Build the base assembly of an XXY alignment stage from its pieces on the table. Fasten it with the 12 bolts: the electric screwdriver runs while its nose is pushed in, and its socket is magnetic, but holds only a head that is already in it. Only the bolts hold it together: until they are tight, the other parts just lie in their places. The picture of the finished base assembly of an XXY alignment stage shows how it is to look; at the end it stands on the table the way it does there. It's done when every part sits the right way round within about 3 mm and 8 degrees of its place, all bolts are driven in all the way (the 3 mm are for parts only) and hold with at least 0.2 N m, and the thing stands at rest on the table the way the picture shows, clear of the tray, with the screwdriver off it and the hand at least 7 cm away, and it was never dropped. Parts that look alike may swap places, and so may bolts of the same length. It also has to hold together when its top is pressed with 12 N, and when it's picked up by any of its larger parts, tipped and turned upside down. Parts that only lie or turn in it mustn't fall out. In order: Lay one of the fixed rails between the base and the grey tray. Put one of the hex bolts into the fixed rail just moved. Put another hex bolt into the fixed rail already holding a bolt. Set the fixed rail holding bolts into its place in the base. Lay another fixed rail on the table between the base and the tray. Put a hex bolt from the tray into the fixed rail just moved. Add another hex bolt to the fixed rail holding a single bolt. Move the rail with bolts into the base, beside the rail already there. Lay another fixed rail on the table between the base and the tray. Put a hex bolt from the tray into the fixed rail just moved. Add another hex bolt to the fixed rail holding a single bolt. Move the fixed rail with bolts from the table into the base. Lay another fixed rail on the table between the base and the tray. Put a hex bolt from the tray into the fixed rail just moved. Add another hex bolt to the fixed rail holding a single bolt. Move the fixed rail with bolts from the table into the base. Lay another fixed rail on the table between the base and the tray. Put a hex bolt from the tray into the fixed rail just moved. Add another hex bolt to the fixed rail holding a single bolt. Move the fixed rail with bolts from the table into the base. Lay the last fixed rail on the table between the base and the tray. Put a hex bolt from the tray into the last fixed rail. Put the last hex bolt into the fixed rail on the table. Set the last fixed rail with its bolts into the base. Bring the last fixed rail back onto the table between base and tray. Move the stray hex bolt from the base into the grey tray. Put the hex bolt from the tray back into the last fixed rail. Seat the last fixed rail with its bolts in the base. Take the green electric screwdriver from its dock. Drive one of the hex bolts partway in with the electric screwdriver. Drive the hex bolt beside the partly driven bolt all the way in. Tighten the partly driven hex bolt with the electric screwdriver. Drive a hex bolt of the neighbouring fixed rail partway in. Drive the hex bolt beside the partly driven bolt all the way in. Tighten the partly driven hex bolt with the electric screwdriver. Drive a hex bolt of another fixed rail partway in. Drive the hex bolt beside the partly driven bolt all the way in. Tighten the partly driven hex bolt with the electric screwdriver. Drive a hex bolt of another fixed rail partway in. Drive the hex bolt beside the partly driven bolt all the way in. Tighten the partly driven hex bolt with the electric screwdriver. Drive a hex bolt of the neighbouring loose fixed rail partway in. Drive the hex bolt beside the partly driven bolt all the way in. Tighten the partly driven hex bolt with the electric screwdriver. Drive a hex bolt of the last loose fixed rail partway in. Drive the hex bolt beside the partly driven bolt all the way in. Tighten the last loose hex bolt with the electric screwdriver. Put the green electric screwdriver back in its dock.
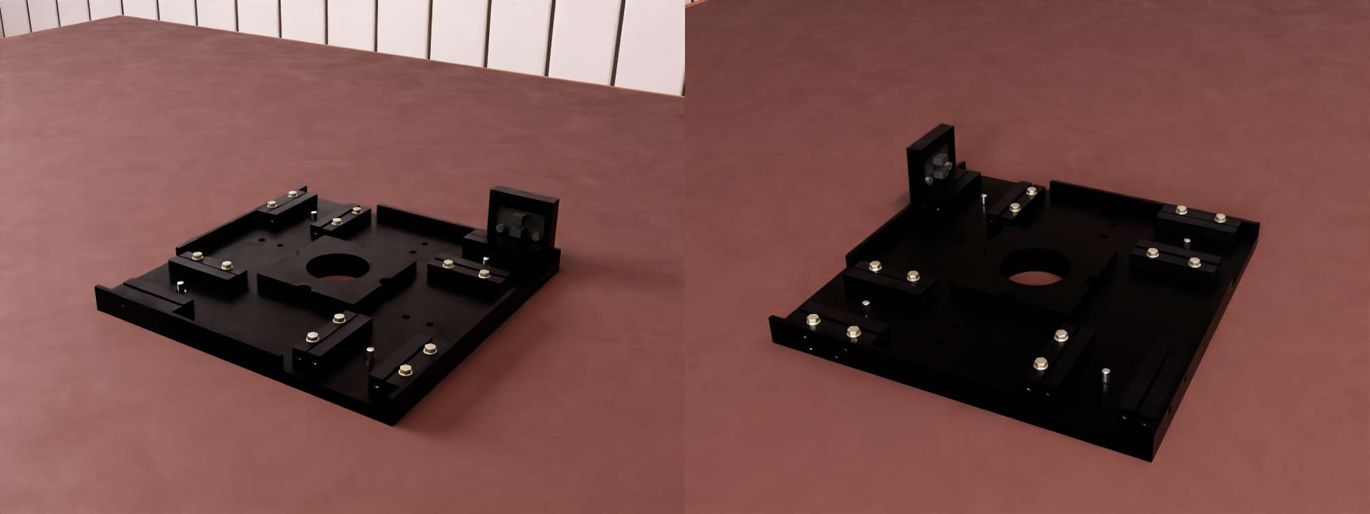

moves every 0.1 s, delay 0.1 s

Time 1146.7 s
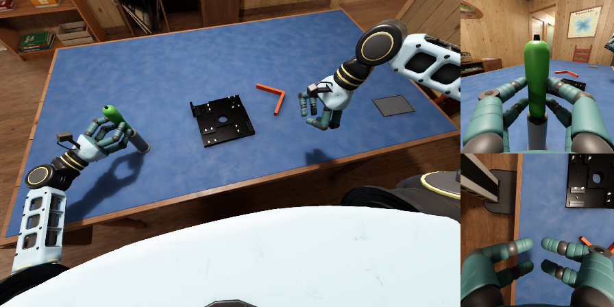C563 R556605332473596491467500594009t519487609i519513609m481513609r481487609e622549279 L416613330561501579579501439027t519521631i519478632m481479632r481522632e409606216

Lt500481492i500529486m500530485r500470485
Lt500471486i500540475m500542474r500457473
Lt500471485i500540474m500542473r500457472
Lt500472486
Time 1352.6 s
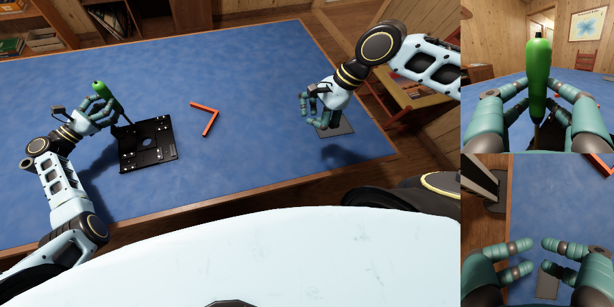C564 R555607328473596491468499595009t519487609i519513609m481513609r481487609e620551275 L401613349562496579579501438022t519520630i519481630m481481630r481519631e417608248

Li499539475m499541473r499458472
L500505499i499539475m499541473r499458472
Li499539475m499541473r499458472
L500505499i499539475m499541473r499458472
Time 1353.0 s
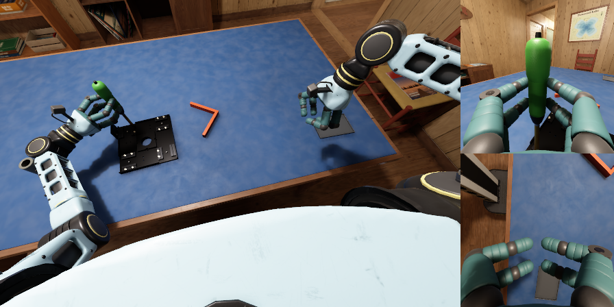C564 R555607328473596491468499595009t519487609i519513609m481513609r481487609e620551275 L401613349562496579579501438022t519520630i519481630m481481630r481519631e416608249

Li499539475m499541473r499458472
Li499539475m499541473r499458472
Li499539475m499541473r499458472
L500505499i499539475m499541473r499458472
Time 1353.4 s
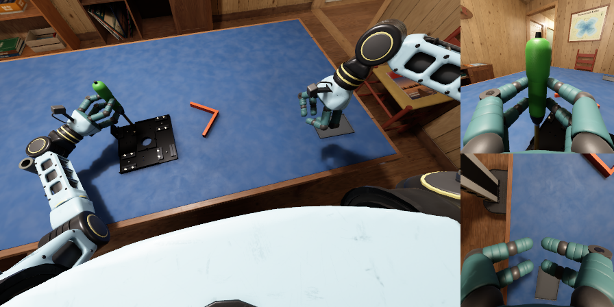C564 R555607328473596491468499595009t519487609i519513609m481513609r481487609e620551275 L401613349562496579579501438022t519520630i519481630m481481630r481519631e416608249

Li499539475m499541473r499458472
Li499538476m499540474r499457472
Li499538476m499540473r499457471
Li499538476m499540473r499457471
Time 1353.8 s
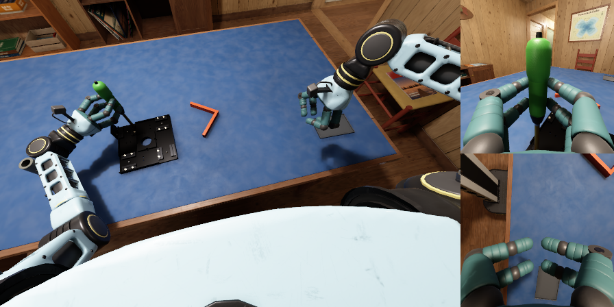C564 R555607328473596491468499595009t519487609i519513609m481513609r481487609e620551275 L401613349561496579579501439022t519520630i519482630m481482630r481520631e417608249

L499506499i499538476m499540473r499457471
Li499538476m499540473r499457471
Li499538476m499540473r499457471
L500505499i499538476m499540474r499457471
Li499538476m499540474r499457471
Lt500472486i499538476m499540474r499457471
L500506499i499538476m499540474r499457471
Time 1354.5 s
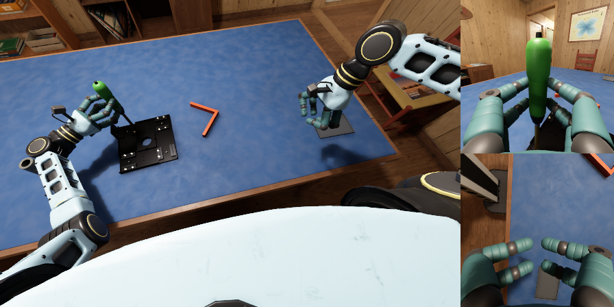C564 R555607328473596491468499595009t519487609i519513609m481513609r481487609e620551275 L401613350562496579579501438022t519520630i519482630m481482630r481520631e416608249

Li499538476m499540474r499457471
Li499539476m499540474r499458472
Li499539476m499541474r499458472
Li499539476m499541474r499458472
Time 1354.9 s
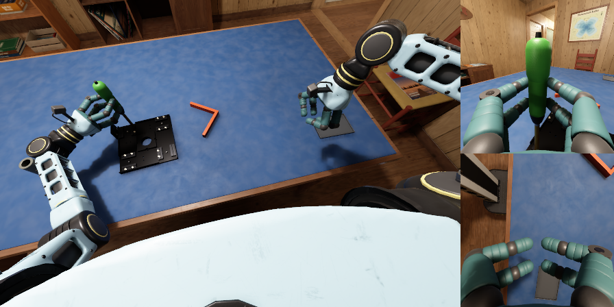C564 R555607328473596491468499595009t519487609i519513609m481513609r481487609e620551275 L401613350562496579579501438022t519520630i519482630m481481630r481520631e416608249

Lt500473487i499539475m499541473r499458472
Li499539475m499541473r499458472e504501502
Li499539475m499541473r499458472
Li499539475m499541473r499458472
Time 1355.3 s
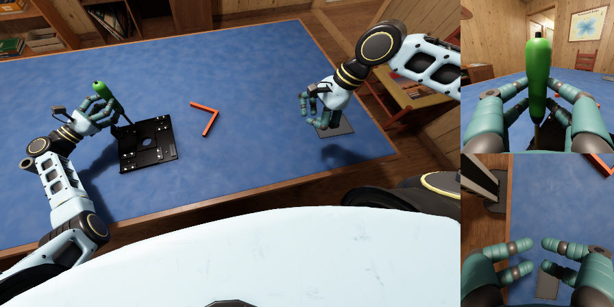C564 R555607328473596491468499595009t519487609i519513609m481513609r481487609e620551275 L401613350562496579579501438022t519520630i519481630m481481630r481519631e416608249

Li499539475m499541473r499458472
Li499539475m499541473r499458472
Li499539475m499541473r499458472
Li499539475m499541473r499458472
Li499539475m499541473r499458472
Li499539475m499541473r499458472
Li499539475m499541473r499458472
Li499539475m499541473r499458472
Li499539475m499541473r499458472
Li499539475m499541473r499458472
Li499539475m499541473r499458472
Li499539475m499541473r499458472
Li499539475m499541473r499458472
Li499539475m499541473r499458472
Li499539475m499541473r499458472
Lt499473487i499539475m499541473r499458472
Li499539475m499541473r499458472
Li499539475m499541473r499458472
Li499539475m499541473
Li499539475m499541473
Li499539475m499541473
Li499539475m499541473
Li499539475m499541473
Li499539475m499541473r499458472
Li499539475m499541473r499458472
Li499539475m499541473r499458472
Li499539475m499541473r499458472
Li499539475m499541473r499458472
Li499539475m499541473r499458472
Li499539475m499541473r499458472
Li499539475m499541473r499458472
Li499539475m499541473r499458472
Li499539475m499541473r499458472
Li499539475m499541473r499458472
Li499539475m499541473r499458472
Li499539475m499541473r499458472
Li499539475m499541473r499458472
L499505499i499539475m499541473r499458472
L499504499i499539475m499541473r499458472
L499501499i499539475m499541473r499458472
L499497498i499539475m499541473r499458472
L499492498i499539475m499541473r499458472
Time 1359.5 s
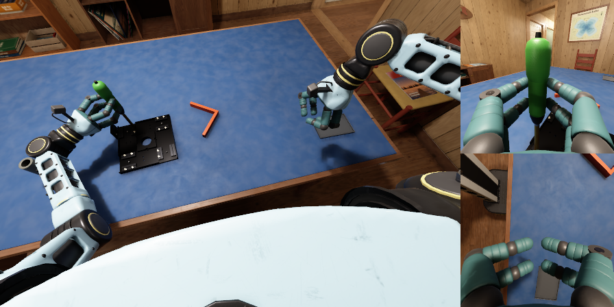C564 R555606328473596491468499595009t519487609i519513609m481513609r481487609e620551275 L401613350562496579579501438022t519520630i519481630m481481630r481519631e417608249

L499488498i499539475m499541473r499458472
L499483498i499539475m499541473r499458472
L499476498i499539475m499541473r499458472
L500471495i499539475m499541473r499458472
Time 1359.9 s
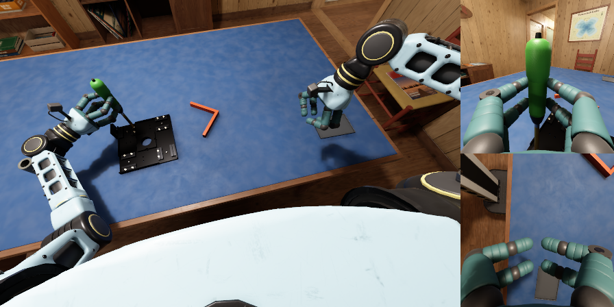C564 R555606328473596491468500595009t519487609i519513609m481513609r481487609e621550274 L401609349562497579579500438022t519520630i519481630m481481630r481519631e418609248

L500468493i499539475m499541473r499458472
L500467488i499539475m499541473r499458472
L500468481i499539475m499541473r499458472
L500470470i499539475m499541473r499458472
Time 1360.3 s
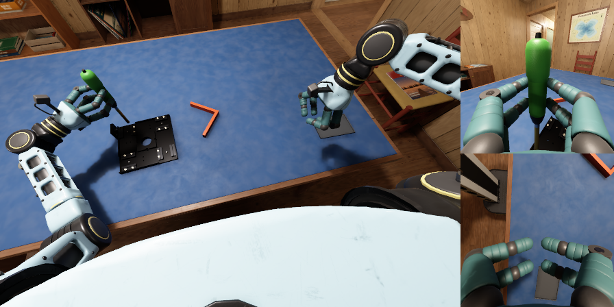C564 R555606328473596491468500595009t519487609i519513609m481513609r481487609e621551274 L401600347561497579579500438022t519520630i519481630m481481630r481519631e418610245

L501472461i499539475m499541473r499458472
L501475453i499539475m499541473r499458472
L502477449i499539475m499541473r499458472
L503479446i499539475m499541473r499458472
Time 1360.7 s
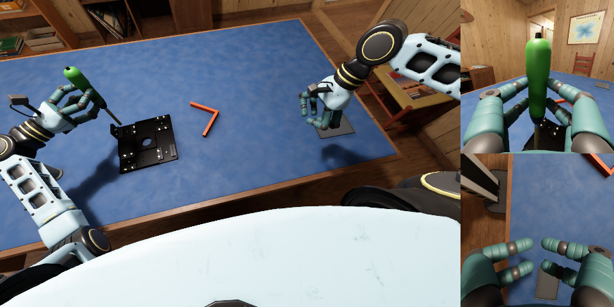C564 R555606328473596491468500595009t519487609i519513609m481513609r481487609e621551274 L401592335561497579579500439022t518520630i519481630m481481630r481519631e419613236

L503480445i499539475m499541473r499458472
L502482449r499458472
L501485454r499458472
L500489465r499458472
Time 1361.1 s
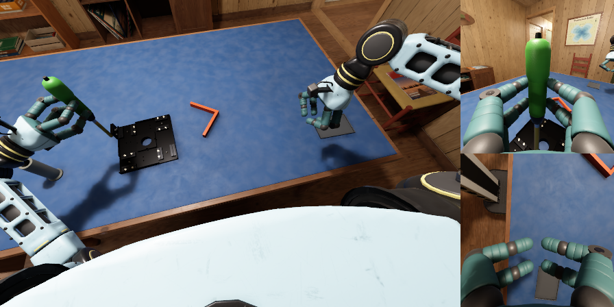C564 R555606328473596491468500595009t519487609i519513609m481513609r481487609e621551274 L402586319561497579579500439022t518520630i519481630m481481630r481519631e422615226

L500492475m499541474r499458472
L500495485m499541474r499458472
Lm499541474r499458472
Li499539475m499541473r499458472
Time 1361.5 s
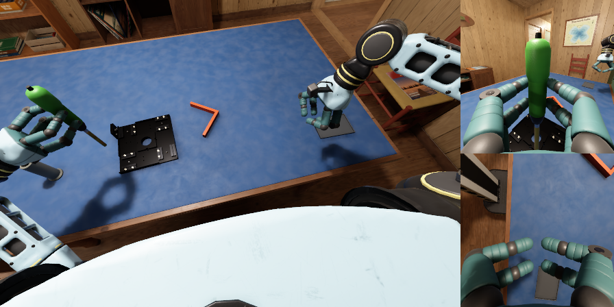C564 R555606328473596491468500595009t519487609i519513609m481513609r481487609e621551274 L402584312561497579579500439022t518520630i519481630m481481630r481519631e422615223

Li499539475m499541473r499458472
Li499539475m499541473r499458472
Li499539476m499541474r499458472
Li499539476m499541474r499458472
Li499539475m499541473r499458472 B499504500
Li499539475m499541473r499458472 B498514500
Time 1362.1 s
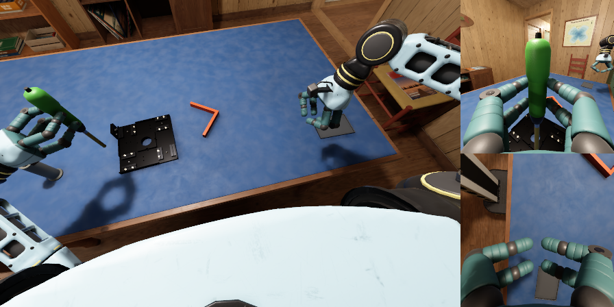C564 R555606328473596491468500595009t519487609i519513609m481513609r481487609e620551274 L402584311562497579579500438022t518520630i519481630m481481630r481519631e422615222

Li499539475m499541473r499458472 B497526500
Li499539475m499541473r499458471 B495537500
Li499539475m499541473r499458471 B493547501
Li499539476m499541474r499458472 B492556501
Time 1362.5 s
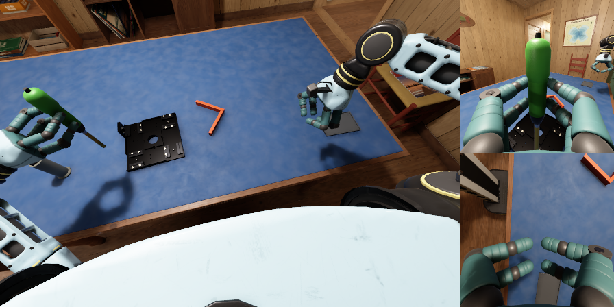C563 R555603329473596492469500595009t519487609i519513609m481513609r481487609e616547273 L401580316563497578578500437022t518520630i519481630m481481630r481519631e417611225

Li499539475m499541473r499458472 B491562501
Li499539475m499541473r499458472 B491565500
Li499539475m499541473r499458472 B491566500
Li499539475m499541473r499458472 B491566500
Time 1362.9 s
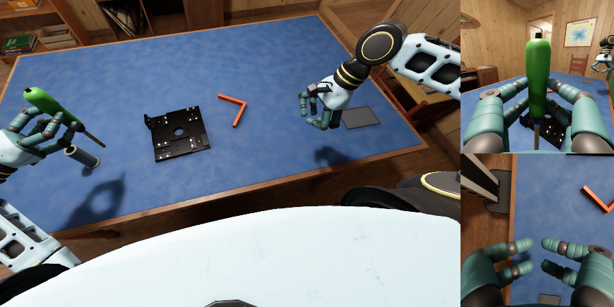C563 R551604329473596491467500594009t519487609i519513609m481513609r481487609e617548276 L398581312561496579579500439022t518520630i519481630m481481630r481519631e419612223

Li499539475m499541473r499458472 B491564501
Li499539475m499541473r499458472 B491559501
Li499539475m499541473r499458472 B492552501
Li499539475m499541473r499458472 B494543500
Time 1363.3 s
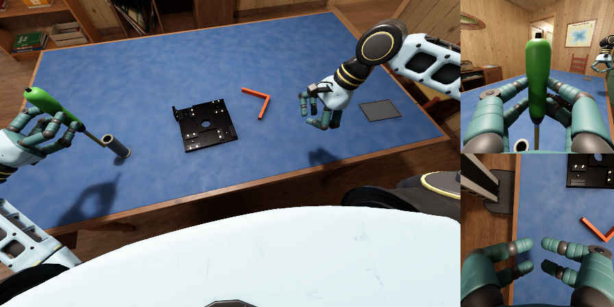C564 R551606327473596491467500594009t519487609i519513609m481513609r481487609e616551273 L398584310561496579579500439022t518520630i519481630m481481630r481519631e418615220

Li499539475m499541473r499458472 B496533500
Li499539475m499541473r499458472 B497521500
Li499539475m499541473r499458472 B498510500
Li499539475m499541473r499458472
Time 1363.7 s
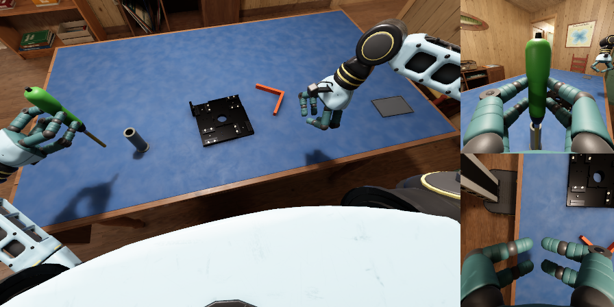C564 R554606329473596491467500594009t519487609i519513609m481513609r481487609e621551276 L401584310561496579579500439022t518520630i519481630m481481630r481519631e423615222

Li499539475m499541473r499458472
Li499539475m499541473r499458472
Lt501473487i499539475m499541473r499458472
Li499539475m499541473r499458472
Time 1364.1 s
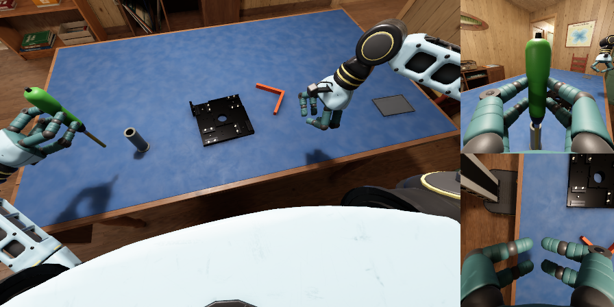C564 R555607329473596491467500594009t519487609i519513609m481513609r481487609e621551276 L402584311561497579579500439022t518520630i519481630m481481630r481519631e423615222

Li499539475m499541473r499458472
Lt500473487i499539475m499541473r499458472
Li499539475m499541473r499458472
Li499539475m499541473r499458472
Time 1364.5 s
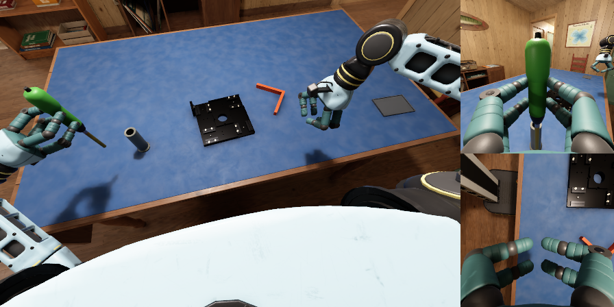C564 R555607329473596491466500594009t519487609i519513609m481513609r481487609e621551276 L402584311561496579579500439022t519519630i519481630m481481630r481519631e423615222

Li499539475m499541473r499458472
Li499539475m499541473r499458472
Li499539475m499541473r499458472
Li499539475m499541473r499458472
Li499539475m499541473r499458472
Li499539475m499541473r499458472
Li499539475m499541473r499458472
Li499539475m499541473r499458472
Li499539475m499541473r499458472
Li499539475m499541473r499458472
Li499539475m499541473r499458472
Li499539475m499541473r499458472
Li499539475m499541473r499458472
Li499539475m499541473r499458472
Li499539475m499541474r499458472
Li499539475m499541474r499458472
Li499539475m499541473r499458472
Li499540475m499541473r499458472
Li499540475m499541473r499458472
Li499539475m499541474r499458472
Li499539475m499541474r499458472
Li499539475m499541474r499458472
Li499540475m499541473r499458472
Li499540475m499541473r499458472
Li499539475m499541474r499458472
Li499539475m499541474r499458472
Li499539475m499541474r499458472
Li499540475m499541473r499458472
Li499540475m499541473r499458472
Li499540475m499541474r499458472
Li499539475m499541474r499458472
Li499539475m499541474r499458472
Li499540475m499541474r499458472
Li499540475m499541473r499458472
Li499540475m499541474r499458472
Li499539475m499541474r499458472
Li499540475m499541474r499458472
Li499540475m499541474r499458472
Li499540475m499541474r499458472
Li499540475m499541474r499458472
Li499540475r499458472
Li499540475r499458472
Li499540475r499458472
Li499540475r499458472
Li499540475r499458472
Li499540475r499458472
Li499540475r499458472
Li499540475r499458472
Li499540475r499458472
Li499540475r499458472
Li499540475r499458472
Li499540475r499458472
Li499540475r499458472
Li499540475m499541473r499458472
Li499540475m499541473r499458472
Li499540475r499458472
Lr499458472
Lr499458472
Lr499458472
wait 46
Lt499473487
hold
hold
L501499500t500473487
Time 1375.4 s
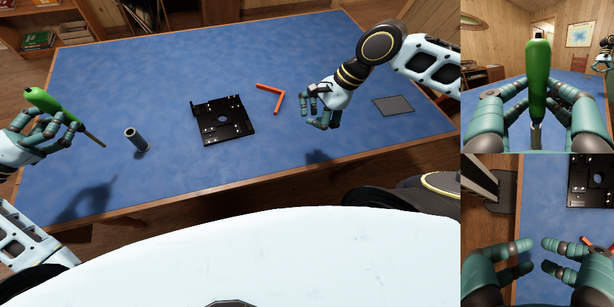C564 R555607329473596491466500594009t519487609i519513609m481513609r481487609e621551276 L402584311561497579580500439022t518520630i519481630m481481630r481519631e423615222

L503498503
L506498508
L512497514
L517497521
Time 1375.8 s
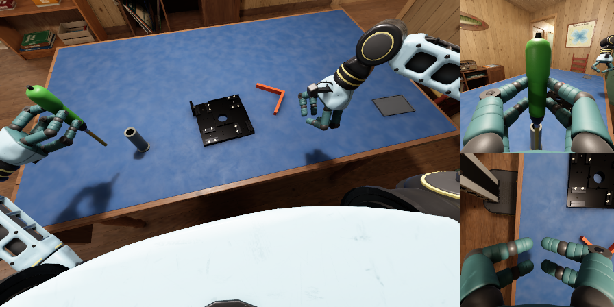C564 R555607329473596491467500594009t519487609i519513609m481513609r481487609e621551276 L403584313561497579579500439022t518520630i519481630m481481630r481519631e424615223

L521496527
L523496529
L523497528
L521500524501500500500
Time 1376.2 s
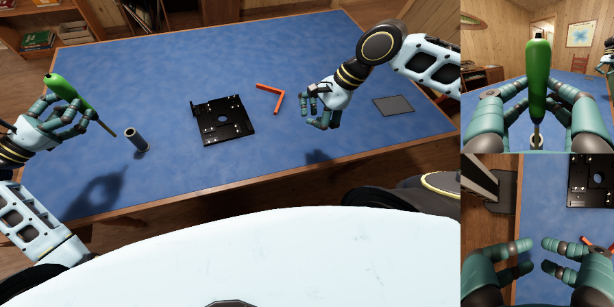C564 R555607329473596491466500594009t519487609i519513609m481513609r481487609e621551276 L410583322561497579579500439022t518520630i519481630m481481630r481519631e425615227

L516506518
L510511512
L505516507
L502519503
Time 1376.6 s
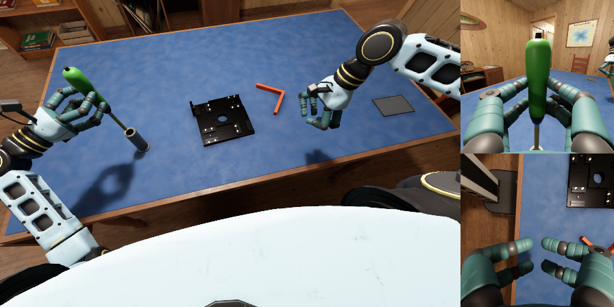C564 R555607329473596491466500594009t519487609i519513609m481513609r481487609e621551276 L414586327561496579579501439022t518520630i519481630m481481630r481519631e427616229

L501523500
L501528499
L500534499
L500538499
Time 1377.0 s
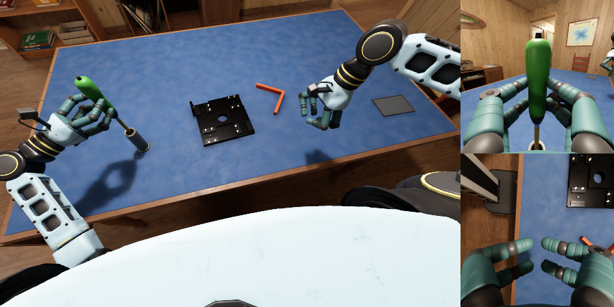C564 R555607329473596491467500594009t519487609i519513609m481513609r481487609e621551276 L414593327561496579579501439022t518520630i519481630m481481630r481519631e429616228

L499540499
L499539499
L500535499
L500529499
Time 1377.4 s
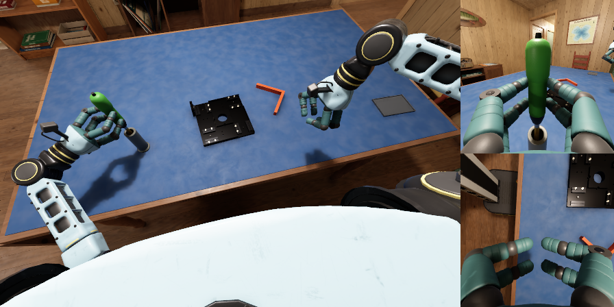C564 R555607329473596491467500594009t519487609i519513609m481513609r481487609e621551276 L414606327561496579579501439022t518520630i519481630m481481630r481519631e431617227

L501523499
L501517499
L501512499
L500509499
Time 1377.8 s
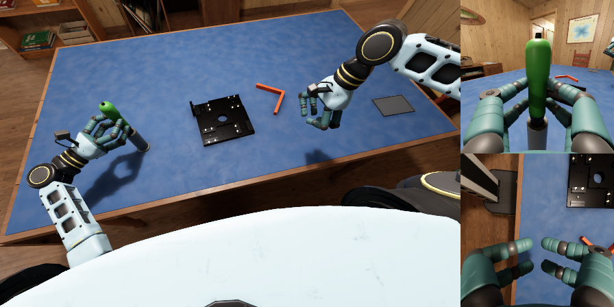C564 R555607329473596491467500594009t519487609i519513609m481513609r481487609e621551276 L414613327561496579579501439022t518520630i519481630m481481630r481519631e432617227

Lm499541474r499458472
L500503499m499541474r499458472
Li499540475m499541474r499458472
Li499540475m499541474r499458472
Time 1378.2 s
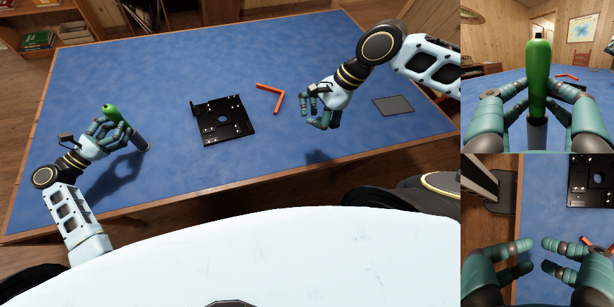C564 R555607329473596491467500594009t519487609i519513609m481513609r481487609e621551276 L414615327561496579579501439022t518520630i519481630m481481630r481519631e432617227

L500500499i499540475m499541474r499458472
Li499540475m499541474r499458472
Li499540475m499541474r499458472
Li499540475m499541474r499458472
Lt500479491i499532483m499533482r499466481
Lt500493498i500512496m500512496r500487496
Lt500501500i500499500m500499500r500501500
Lt500503500i500497500m500497500r500503500
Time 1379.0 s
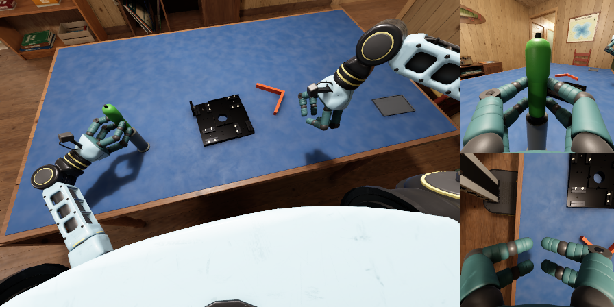C564 R555607329473596491467500594009t519487609i519513609m481513609r481487609e621551276 L414615327561496579579501439026t518521630i519479631m481479631r481521631e432617227

Lt500505500i500495500m500495500r500505500
Lt500518500i500482500m500482500r500518500
Lt500518501i500481500m500481500r500519500
Lt500513500i500485500m500485500r500514500
Li500493500m500493500
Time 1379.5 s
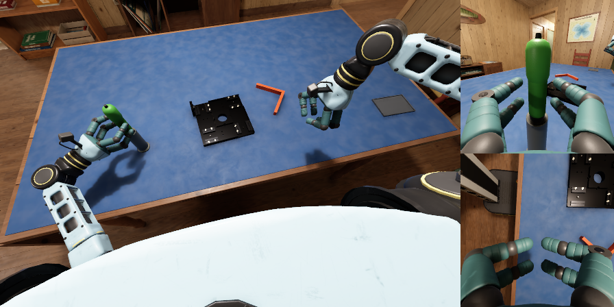C564 R555607329473596491466500594009t519487609i519513609m481513609r481487609e621551276 L414615328561496579579501439058t518538631i519464631m481464631r481536631e432617227

Lt500501500m500498500
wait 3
L499500499
L499500498
L497500496
L495500493
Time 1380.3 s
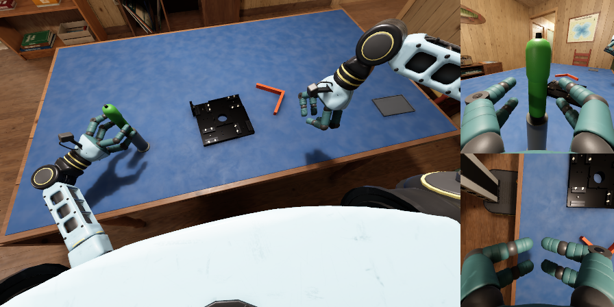C564 R555607329473596491466500594009t519487609i519513609m481513609r481487609e621551276 L414615327561496579579501439064t518540631i519460631m481460631r481540631e432617227

L491500489
L488499484
L484498479
L480497474
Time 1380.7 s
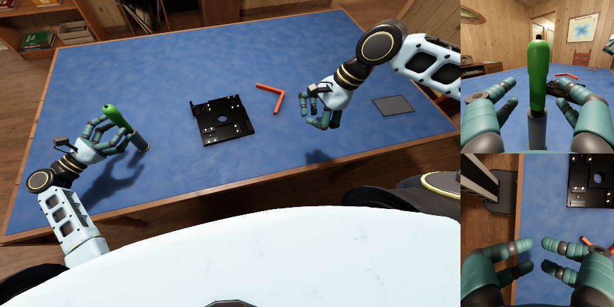C564 R555607329473596491466500594009t519487609i519513609m481513609r481487609e621551276 L411615323561496579579501439064t518540631i519460631m481460631r481540631e431617225

L475495468
L471493463
L469492460
L470492461
